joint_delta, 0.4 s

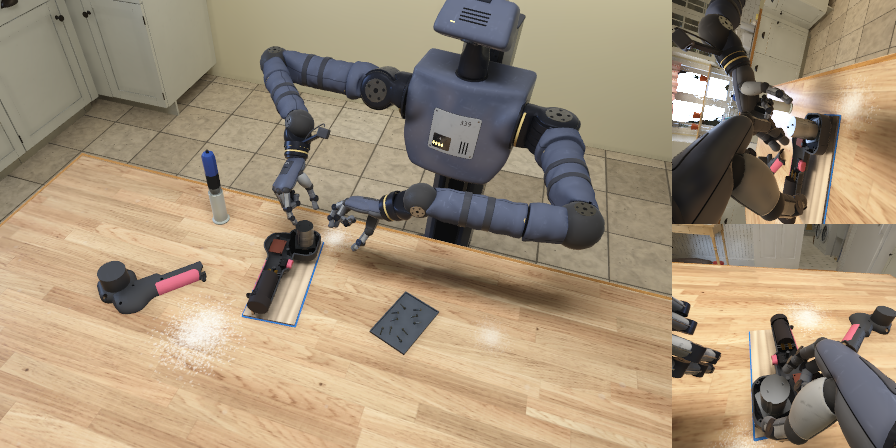R joints 19 90 -21 137 61 -48 82, 449 -259 122, 14 50 -86, 97 -24 2, 40, tips 15 9 124, 15 84 125, 6 43 74, -10 41 66, -21 39 60. L joints 92 23 -91 103 96 -33 -46, 483 -127 139, 44 -36 -82, 42 89 -17, 64, tips 15 -7 124, 24 -86 125, 6 -86 126, -10 -40 66, -21 -39 60. Torso joints 547. Base. Camera 1253 250 1016, -63 -33 -70, -47 88 0

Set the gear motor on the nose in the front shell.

R502420487474465463470499t500500500i500500500m500500500r500500500l499500500 L500500500501500500500500t500501500i500499499m500500500r500500499l500500500 B500500500
